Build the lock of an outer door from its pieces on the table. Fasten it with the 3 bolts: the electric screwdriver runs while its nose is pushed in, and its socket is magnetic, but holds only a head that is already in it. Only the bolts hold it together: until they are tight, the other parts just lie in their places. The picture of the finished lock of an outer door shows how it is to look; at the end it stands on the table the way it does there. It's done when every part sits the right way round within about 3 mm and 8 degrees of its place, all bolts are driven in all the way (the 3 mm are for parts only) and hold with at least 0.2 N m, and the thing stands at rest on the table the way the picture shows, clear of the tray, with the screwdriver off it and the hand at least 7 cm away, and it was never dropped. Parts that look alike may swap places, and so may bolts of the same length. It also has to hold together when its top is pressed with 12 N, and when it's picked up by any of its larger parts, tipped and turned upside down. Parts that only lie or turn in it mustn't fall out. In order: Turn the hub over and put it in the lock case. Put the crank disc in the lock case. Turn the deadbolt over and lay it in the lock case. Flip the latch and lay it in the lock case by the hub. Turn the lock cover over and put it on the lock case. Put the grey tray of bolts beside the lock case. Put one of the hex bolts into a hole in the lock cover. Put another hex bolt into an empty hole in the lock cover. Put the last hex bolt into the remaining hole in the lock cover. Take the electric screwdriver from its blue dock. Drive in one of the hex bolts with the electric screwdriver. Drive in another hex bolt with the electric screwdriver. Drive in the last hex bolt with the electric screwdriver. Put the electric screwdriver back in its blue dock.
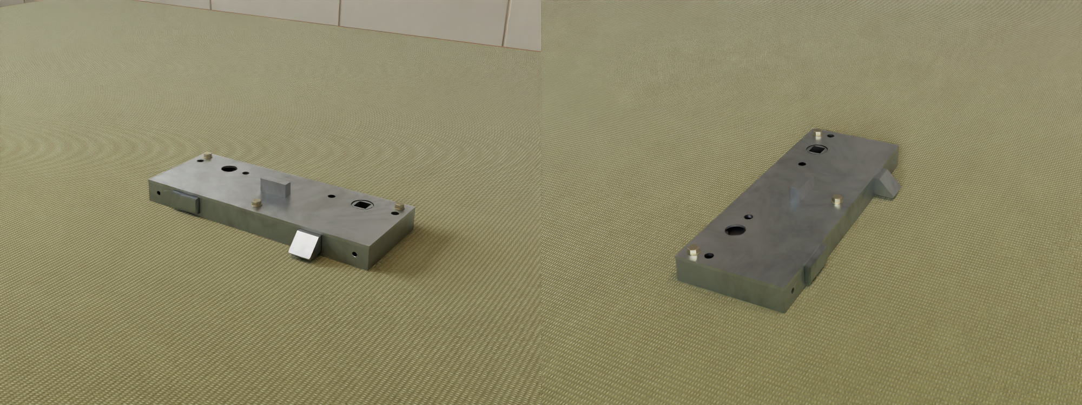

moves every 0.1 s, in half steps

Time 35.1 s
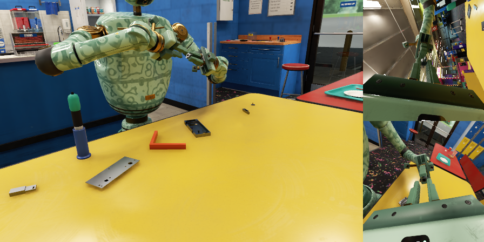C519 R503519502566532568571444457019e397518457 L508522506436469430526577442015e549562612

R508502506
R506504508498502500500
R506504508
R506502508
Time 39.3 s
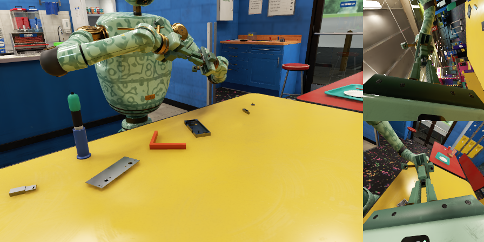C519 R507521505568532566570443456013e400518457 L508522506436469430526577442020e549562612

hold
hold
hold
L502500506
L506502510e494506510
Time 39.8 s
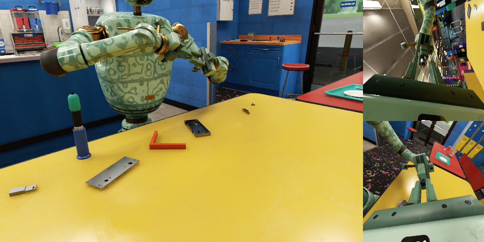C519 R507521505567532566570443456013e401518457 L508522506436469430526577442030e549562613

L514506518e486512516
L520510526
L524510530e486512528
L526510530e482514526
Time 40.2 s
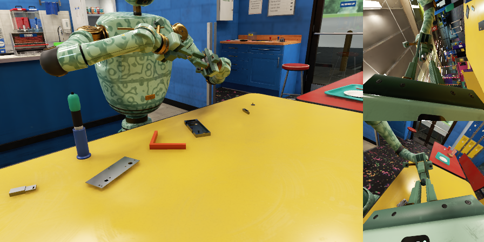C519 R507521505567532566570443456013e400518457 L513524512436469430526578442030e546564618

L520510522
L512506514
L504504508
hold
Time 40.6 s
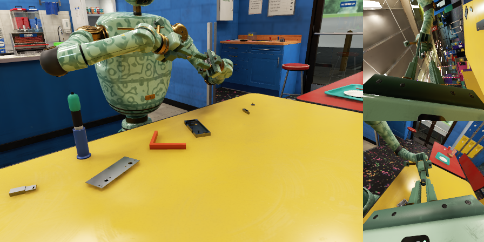C519 R507521505568532566570443456013e400518457 L515525514436469430526578442030e544566621

hold
L500498500
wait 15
R498500500500500500493
R500506500498500504493 L504494500
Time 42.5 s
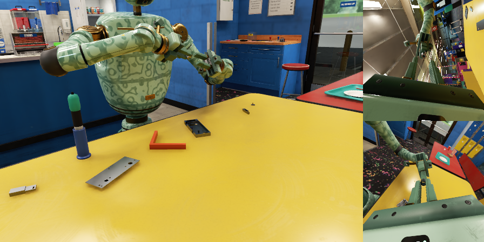C519 R507521505567533566570444456013e400518457 L515525514436469430526578442030e544566621

R504514498498502512494 L512486500e500500492
R510530494496508524500 L526474498e502500486
R514550490494512536500 L540464496
R518566486490516546500 L554454496e522484478
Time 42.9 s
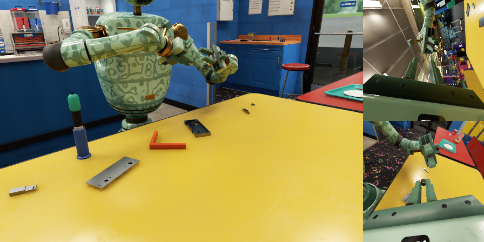C519 R510530504563548561578457454012e404514456 L522519513436469430526578442030e546565618

R522576484488520554500 L566450496e522482472
R522582484486524556500 L568456496e516486468
R520586482484526556500 L566466496e508492466
R518590480482528552500 L554480498e502498470
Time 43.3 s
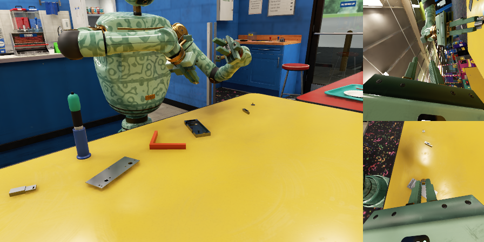C519 R515548500547576545580485442012e417506457 L536511512436469430526578442030e549562612

R516590480480530550500 L538490500e498500478
R514592482478530546500 L520494500
R512592482478532544500
R514592482476532540500
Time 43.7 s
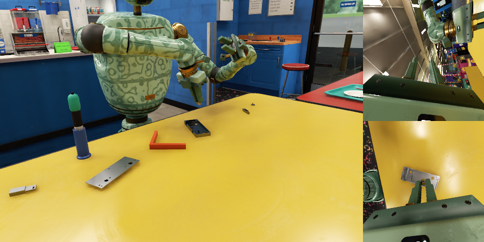C519 R518568495525594524567501426012e433502462 L540510512436469430526578442030e549561609

R516590482474532538500
R514586484474530534500
R510582486476528528500
R508564492482522520500
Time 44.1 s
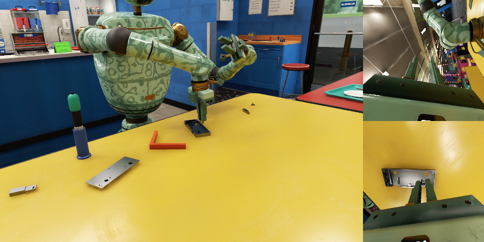C519 R521586492505600504549501413012e450505472 L540510512436469430526578442030e549561609

R506542498488514514500
R502522500494508508500
hold
hold
R500500502
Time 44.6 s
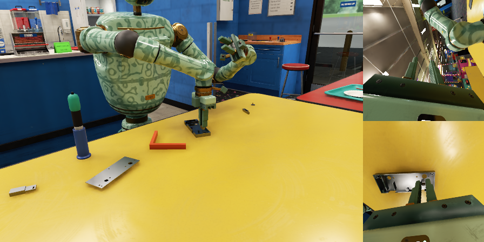C519 R522591491500600500545500410012e456508477 L540510512436469430526578442030e549561609

R500500502
hold
hold
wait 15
R500498500498500500500
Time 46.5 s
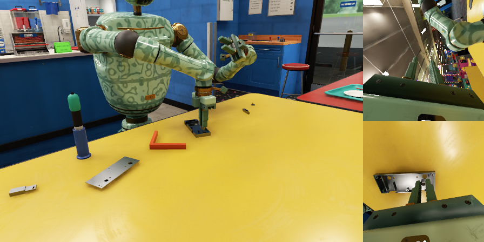C519 R522591491500600500545500411012e456508477 L540510512436469430526578442030e549561609

R502500500
R502502500
R504504500500502500500
R504506498
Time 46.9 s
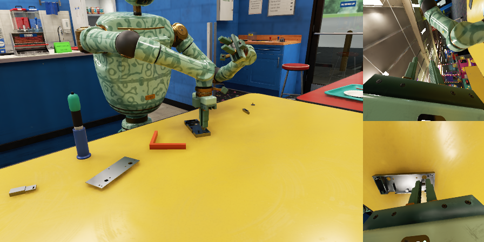C519 R523591491500600499544499410012e457508477 L540510512436469430526578442030e549561609

R502508498
R500510500
R500510500
R500510500
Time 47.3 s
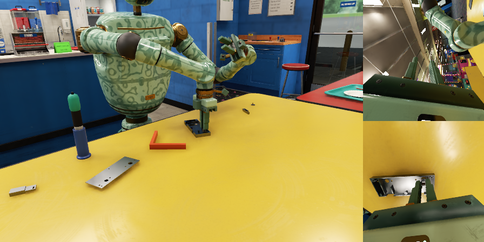C519 R523594491500600499544499410012e457510478 L540510512436469430526578442030e549561609

R500510500
R500510500
R498508500
R500498500
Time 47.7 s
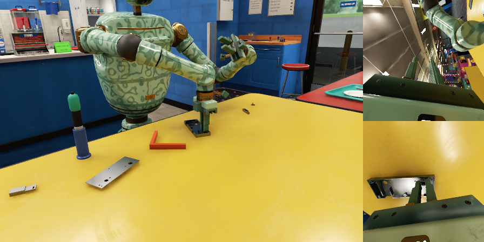C519 R523595491500600499544499410012e457511478 L540510512436469430526578442030e549561609

R498498500
hold
hold
R500500502
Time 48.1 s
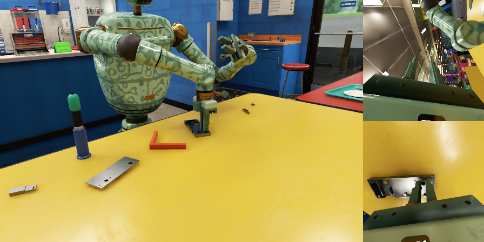C519 R523595491500600499544499410012e457511478 L540510512436469430526578442030e549561609

hold
hold
hold
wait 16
R498500500500500498500
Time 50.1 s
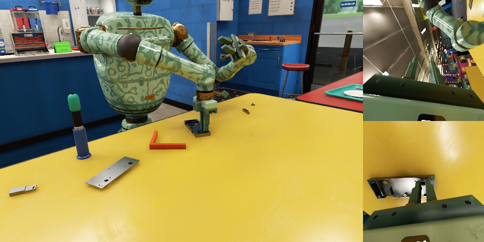C519 R523595491500600499544499410012e457511478 L540510512436469430526578442030e549561609

hold
hold
hold
hold
R498500502
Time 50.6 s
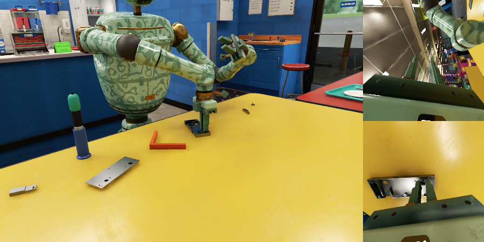C519 R523595491501600499544499410012e457511478 L540510512436469430526578442030e549561609

hold
R500500502
hold
hold
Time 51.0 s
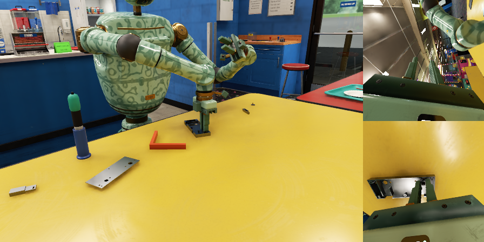C519 R523595491501600499544499410012e457511478 L540510512436469430526578442030e549561609

R498500500
hold
hold
hold
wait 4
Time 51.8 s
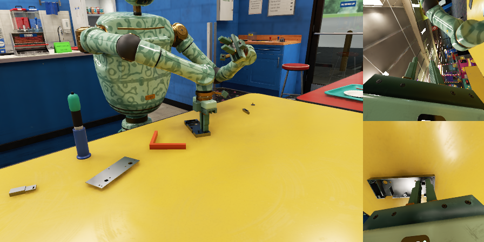C519 R523595491501600499544499410012e457511478 L540510512436469430526578442030e549561609

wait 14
R500500502
R502500502
R502500500
hold
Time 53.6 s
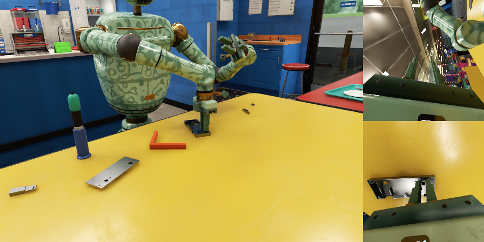C519 R523595491501600499544499410012e457511478 L540510512436469430526578442030e549561609

hold
R498500500
hold
hold
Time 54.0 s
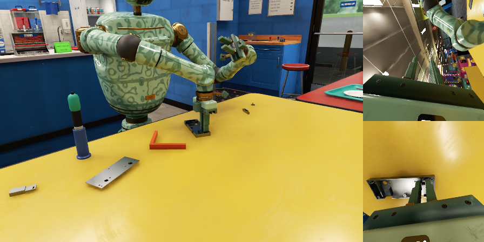C519 R523596491501600499544499410012e457511478 L540510512436469430526578442030e549561609

R500500502
hold
hold
R498500500
hold
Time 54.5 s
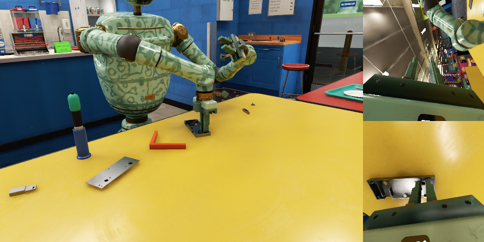C519 R523596491501600499544499410012e457511478 L540510512436469430526578442030e549561609

hold
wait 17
R500500500500500500514
R500500500500500500503
R500498500
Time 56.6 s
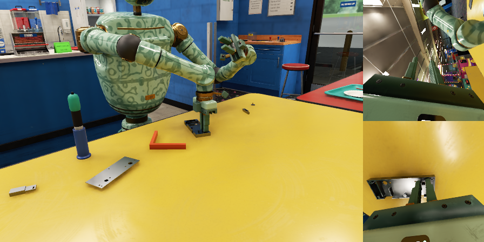C519 R523596491501600499544499410012e457511478 L540510512436469430526578442030e549561609

R500494500
R498488500
R498478502
R498472502
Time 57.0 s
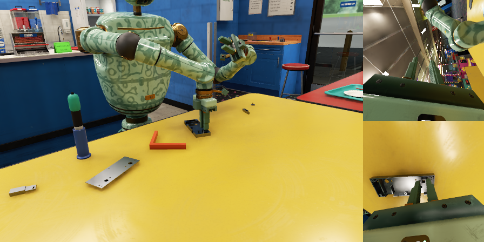C519 R523592491501600499544499410015e457510477 L540510512436469430526578442030e549561609

R500470500
R500474500
R500482500
R500490502
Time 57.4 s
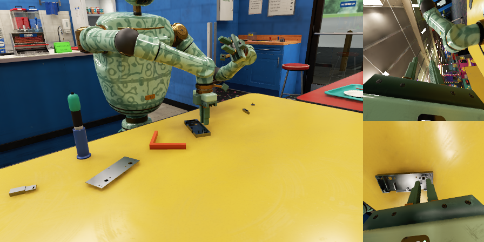C519 R523588491501600499544499410015e456506477 L540510512436469430526578442030e549561609

hold
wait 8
R498498500
hold
hold
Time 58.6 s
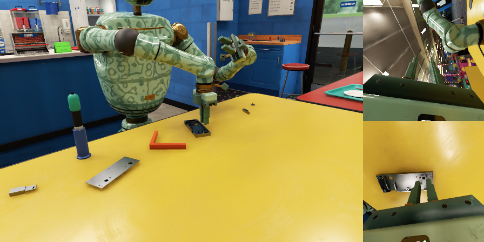C519 R523588491501600499544499410015e456506477 L540510512436469430526578442030e549561609

hold
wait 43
L504502506502500496500
L510506514506500490496
L520516528512498480500
